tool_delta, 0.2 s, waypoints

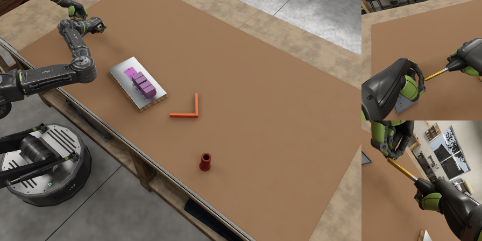R -410 987 1183, 43 88 19, 38 -37 85, 0, tips 36 64 103, 20 35 72, 5 34 72, -9 30 68, -20 29 65. L -534 980 1253, 20 84 -50, -66 -26 -71, 0, tips 17 -42 106, 20 -50 108, 7 -45 62, -10 -43 56, -22 -42 51. Base. Camera 1863, 0 84 54, 100 0 0

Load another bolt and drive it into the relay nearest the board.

R497500498501499500500t498511493i502508482m501507481r499510481l498510483 L504501501500500501500t501497498i500504498m500500501r500500501l501500501 B500500500
